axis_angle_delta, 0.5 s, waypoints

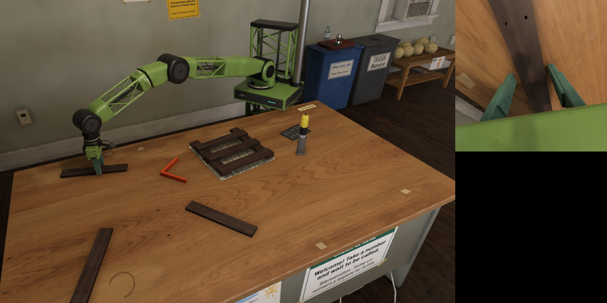R 1150 -252 13, 0 0 -100, 75 66 0, 62. Base. Camera 1825 845 876, -70 -44 -56, -52 85 -1

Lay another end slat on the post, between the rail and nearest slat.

position: 0.1 0.1 -0.1; gripper: 5.8
base: 0.0 0.0 0.0
